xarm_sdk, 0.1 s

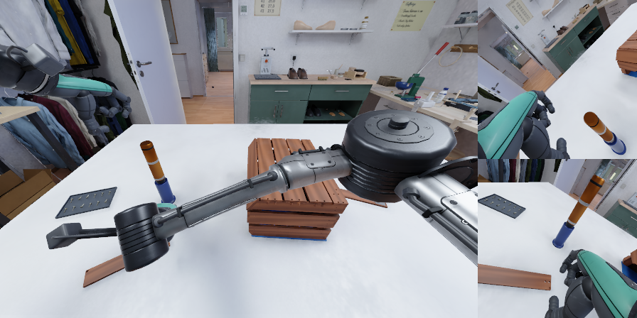R 398 196 827, -4 20 -98, 99 17 -1, 28, tips 16 17 107, 16 77 108, 6 44 74, -10 40 66, -21 39 59. L 570 304 1047, 17 -5 -98, -95 26 -18, 30, tips 16 -15 107, 16 -78 108, 7 -43 74, -10 -40 66, -21 -39 60. Base. Head 0 23. Camera 197 0 1216, 80 0 -59, 0 -100 0
right.set_servo_cartesian([398.1, 196.0, 826.9, -179.6, -11.7, 99.7])
right.set_gripper_position(246)
right.move_thumb(15.5, 17.3, 106.9)
right.move_index(16.0, 76.7, 107.7)
right.move_middle(6.1, 43.5, 73.8)
right.move_ring(-9.7, 40.4, 65.9)
right.move_little(-21.2, 39.1, 59.4)
left.set_servo_cartesian([570.5, 304.4, 1046.9, -169.7, 0.1, -105.1])
left.set_gripper_position(268)
left.move_thumb(15.8, -15.4, 107.1)
left.move_index(16.3, -78.0, 107.5)
left.move_middle(6.6, -43.2, 74.1)
left.move_ring(-9.8, -40.4, 65.8)
left.move_little(-21.4, -38.9, 59.6)
base.move(0.0, 0.0, 0.0)
head.move(0.0, 22.9)

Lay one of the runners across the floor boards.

right.set_servo_cartesian([396.3, 207.6, 818.3, -179.2, -13.9, 102.7])
right.move_thumb(15.5, 17.8, 107.0)
right.move_index(15.9, 76.1, 107.7)
right.move_middle(6.1, 43.5, 73.3)
right.move_ring(-9.8, 40.5, 65.9)
right.move_little(-21.5, 39.0, 59.4)
left.set_servo_cartesian([570.5, 304.3, 1046.9, -169.7, 0.1, -105.1])
left.set_gripper_position(273)
left.move_thumb(16.2, -15.4, 107.0)
left.move_index(16.3, -78.1, 107.6)
left.move_middle(6.6, -43.2, 74.2)
left.move_ring(-9.8, -40.6, 65.1)
left.move_little(-21.3, -38.9, 59.7)
